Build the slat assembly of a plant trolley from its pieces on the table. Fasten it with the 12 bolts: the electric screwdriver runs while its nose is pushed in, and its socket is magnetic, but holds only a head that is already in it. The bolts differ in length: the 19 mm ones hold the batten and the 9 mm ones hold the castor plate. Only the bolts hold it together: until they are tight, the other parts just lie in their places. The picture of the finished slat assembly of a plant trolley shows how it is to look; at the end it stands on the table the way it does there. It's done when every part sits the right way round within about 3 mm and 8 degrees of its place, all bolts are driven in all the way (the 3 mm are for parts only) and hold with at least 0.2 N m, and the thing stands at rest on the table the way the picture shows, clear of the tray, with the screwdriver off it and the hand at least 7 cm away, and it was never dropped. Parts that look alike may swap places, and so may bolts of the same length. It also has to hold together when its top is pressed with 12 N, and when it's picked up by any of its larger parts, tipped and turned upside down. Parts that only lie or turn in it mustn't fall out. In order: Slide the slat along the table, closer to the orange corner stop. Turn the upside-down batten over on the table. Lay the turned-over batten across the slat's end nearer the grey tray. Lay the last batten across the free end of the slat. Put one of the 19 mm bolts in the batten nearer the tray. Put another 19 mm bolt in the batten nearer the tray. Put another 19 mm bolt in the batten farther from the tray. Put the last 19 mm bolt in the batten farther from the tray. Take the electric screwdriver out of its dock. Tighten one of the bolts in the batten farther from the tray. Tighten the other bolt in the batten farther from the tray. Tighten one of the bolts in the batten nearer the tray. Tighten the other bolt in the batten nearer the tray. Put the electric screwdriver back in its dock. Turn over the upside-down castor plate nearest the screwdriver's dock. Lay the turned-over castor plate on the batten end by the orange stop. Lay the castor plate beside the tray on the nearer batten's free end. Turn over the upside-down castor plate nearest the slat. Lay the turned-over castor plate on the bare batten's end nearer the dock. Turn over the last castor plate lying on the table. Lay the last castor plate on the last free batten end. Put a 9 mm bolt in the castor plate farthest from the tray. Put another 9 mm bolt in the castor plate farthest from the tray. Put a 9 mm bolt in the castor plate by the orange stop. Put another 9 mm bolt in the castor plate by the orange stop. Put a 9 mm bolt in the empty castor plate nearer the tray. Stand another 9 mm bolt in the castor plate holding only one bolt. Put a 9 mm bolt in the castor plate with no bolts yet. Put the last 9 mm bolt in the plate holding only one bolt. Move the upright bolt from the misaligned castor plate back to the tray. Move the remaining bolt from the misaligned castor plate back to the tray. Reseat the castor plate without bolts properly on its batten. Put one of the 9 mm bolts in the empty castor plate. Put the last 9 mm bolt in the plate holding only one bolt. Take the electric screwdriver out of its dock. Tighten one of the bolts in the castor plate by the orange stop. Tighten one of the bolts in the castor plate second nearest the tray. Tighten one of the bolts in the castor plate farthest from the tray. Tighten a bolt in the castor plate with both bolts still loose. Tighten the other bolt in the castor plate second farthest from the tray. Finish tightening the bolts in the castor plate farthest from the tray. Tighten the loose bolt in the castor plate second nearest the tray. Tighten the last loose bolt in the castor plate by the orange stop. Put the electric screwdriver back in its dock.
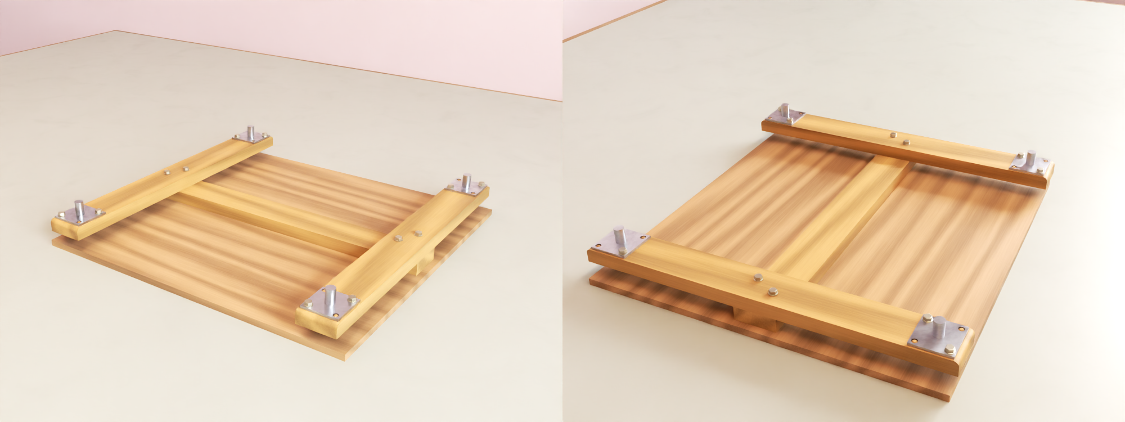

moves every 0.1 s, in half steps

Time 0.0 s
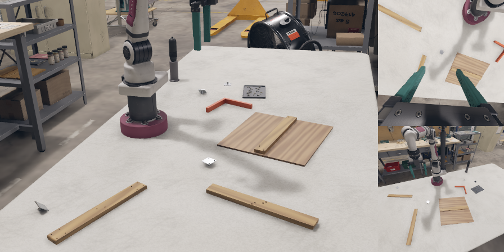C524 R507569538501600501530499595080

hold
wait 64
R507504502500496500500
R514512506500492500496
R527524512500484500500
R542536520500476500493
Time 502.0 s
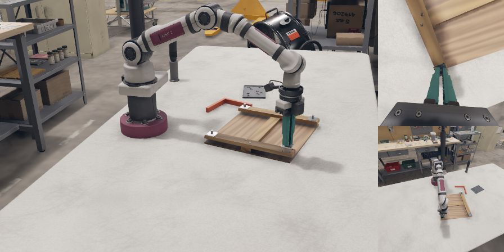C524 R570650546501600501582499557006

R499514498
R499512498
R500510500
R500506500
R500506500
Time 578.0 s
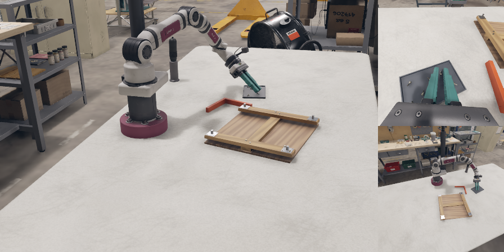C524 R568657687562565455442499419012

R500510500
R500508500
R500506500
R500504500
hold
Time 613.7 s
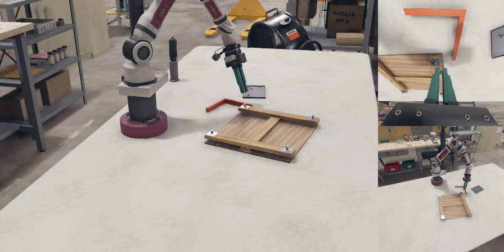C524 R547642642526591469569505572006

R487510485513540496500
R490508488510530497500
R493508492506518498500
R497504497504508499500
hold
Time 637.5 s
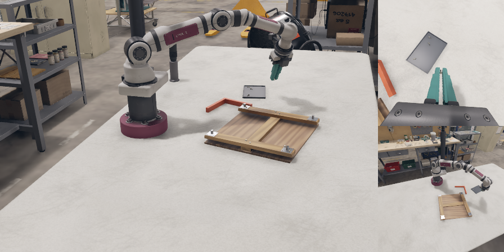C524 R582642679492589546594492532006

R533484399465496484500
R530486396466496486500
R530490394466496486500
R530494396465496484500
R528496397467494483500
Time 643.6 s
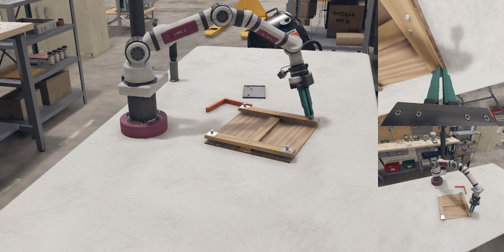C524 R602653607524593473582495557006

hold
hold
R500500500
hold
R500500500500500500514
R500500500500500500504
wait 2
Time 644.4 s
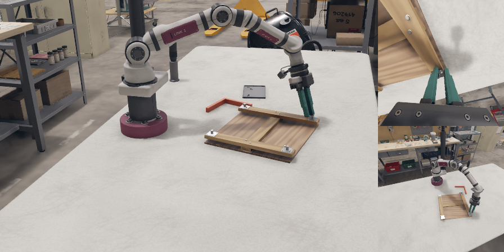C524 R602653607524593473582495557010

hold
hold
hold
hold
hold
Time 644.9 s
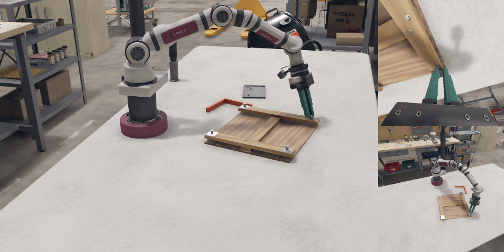C524 R602653607524593473582495557010

hold
hold
hold
hold
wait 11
R500496500
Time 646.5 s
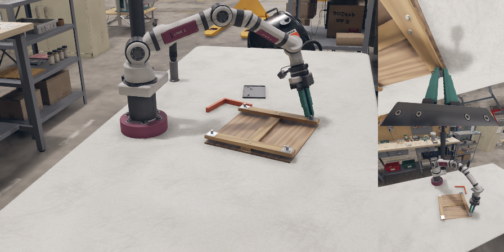C524 R602653607524593473582495557010

R499490503
R499482504
R497474505498498501504
R497466509496494501500
R497462516495488504500
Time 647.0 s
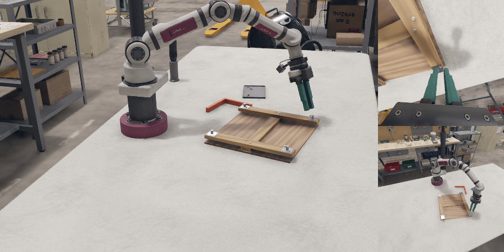C524 R601646609525593472580497560014

R496466528489476506500
R497474539483466507500
R495486545478458511500
R495492550476452512505
R494496554476448512500
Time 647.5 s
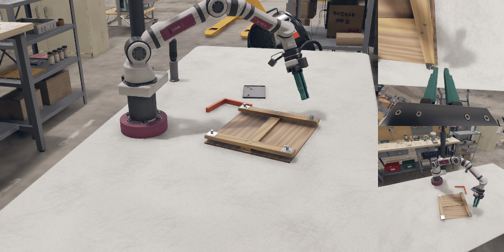C524 R600641621529590466553515584015

R494496554476450512508
R495498550474450510500
R494498548474450510500
R493498552474450512500
R492496555474450512503
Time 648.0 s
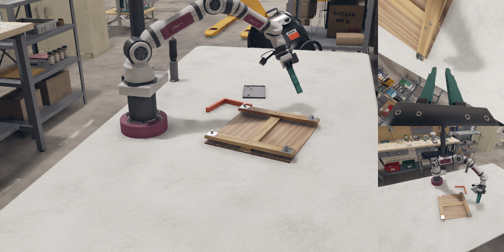C524 R598641634537584460508540591025

R490498554474450512500
R488498554474450512500
R488500554474450512500
R487500552474452510500
R487500550474452510500
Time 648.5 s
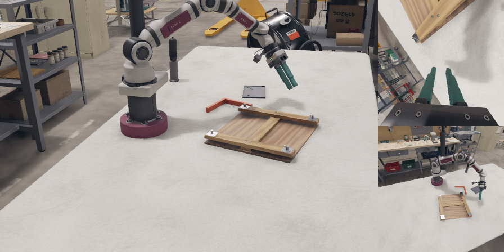C524 R595640649548578460464559572025

R487502550474452510500
R485502551472452511500
R484502549472452511500
R482502550472450511500
R482504550472450511500
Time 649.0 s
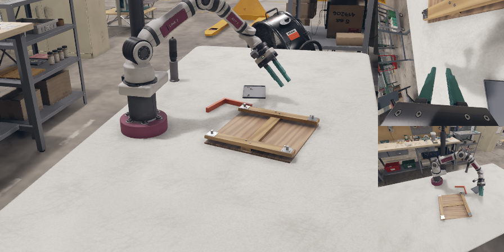C524 R590641662558573464434568531025

R480506550471452509500
R480508550471452509500
R480508550471452507500
R478508551471452507500
R476508550471452507500
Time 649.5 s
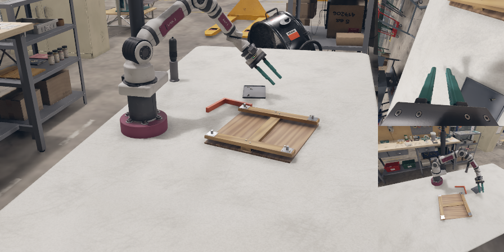C524 R584643675568568473426565480025

R476508550471452507500
R475508548470452505500
R473510546468452506500
R472512544468452506500
R470512545470454505500
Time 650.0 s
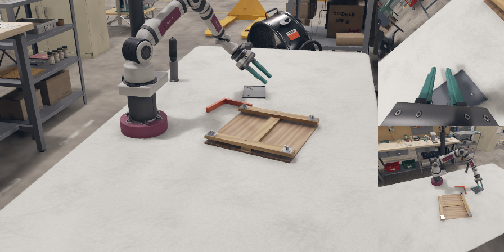C524 R577645688574566485444548433025

R471512547470452503500
R472512544469452501500
R470514545469452501500
R468514544469454501500
R465514542469452501500
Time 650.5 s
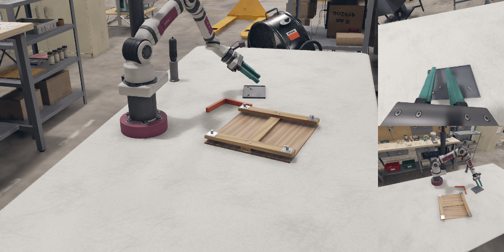C524 R568649700577564499480523405025

R465516542469452501500
R466516540472456498500
R471518534477462499500
R478514524481470500500
R486508515487480500500
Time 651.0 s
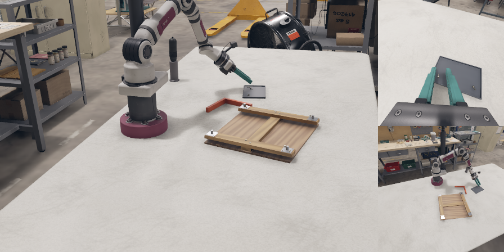C524 R561653708576564511514501401025

R492502507
hold
R500500500500500500500
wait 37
R500500500500500500497
R501500502500500500507
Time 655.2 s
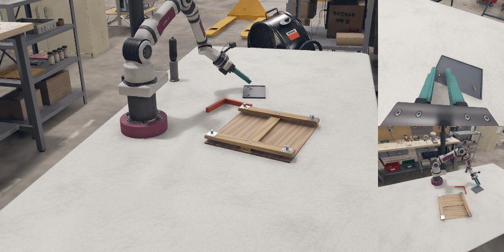C524 R560653709576564512516500401022

R503502501500502500492
R503506501500504500500
R502510499500506500489
R501512502500506500500
R499512503500504500500
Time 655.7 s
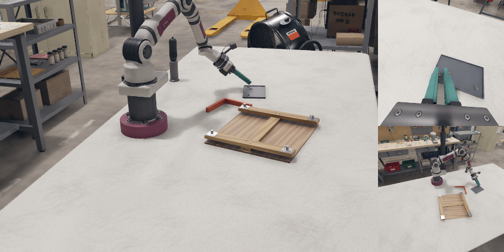C524 R560655709576564509512500401011

R499512503
R501512502
R500512500
R500512500
R500510500
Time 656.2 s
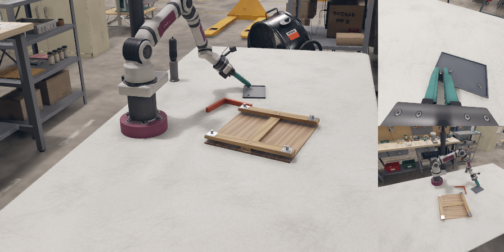C524 R560658709576564509512500401011

R500508500
R500506500
R500504500
hold
hold
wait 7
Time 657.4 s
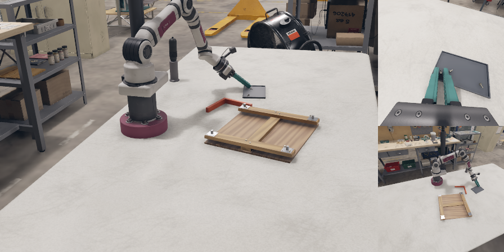C524 R560659709576564509512500401011

hold
R499502498500500500489
hold
hold
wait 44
R500494500
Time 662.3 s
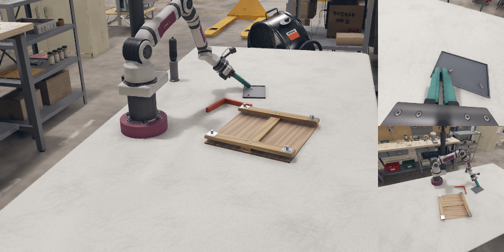C524 R560659709576564509512500401006

R499486498501502502500
R503474495
R509464489503506503500
R517456474508514506500
R528456456514522510500
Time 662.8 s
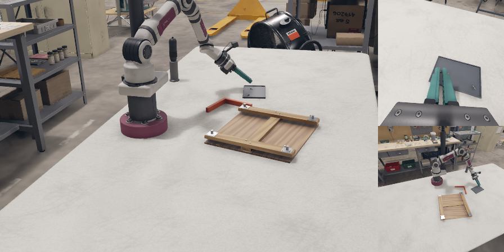C524 R562652706575566507507503400006

R536460436521530514500
R543466424524538517500
R547474416527542519500
R546480414527542519500
R543482411527542519500
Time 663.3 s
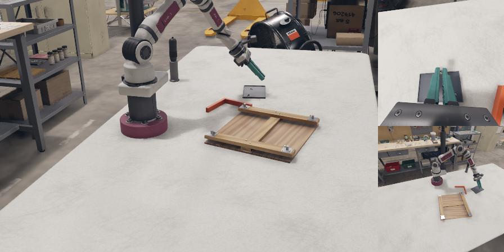C524 R574643687564577500472524407006

R541482411527542519500
R541482410527542519500
R539484410526544521500
R535488411527544521500
R533490412527542519500
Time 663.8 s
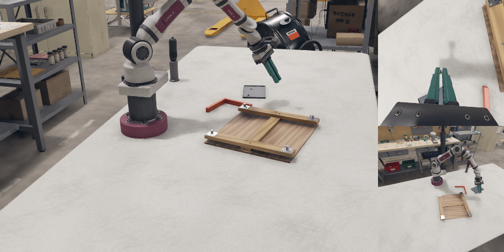C524 R585639663548588499434536434006

R534492409527542519500
R534494409527542521500
R534498409527542521500
R532500408527542519500
R527504407527542519500
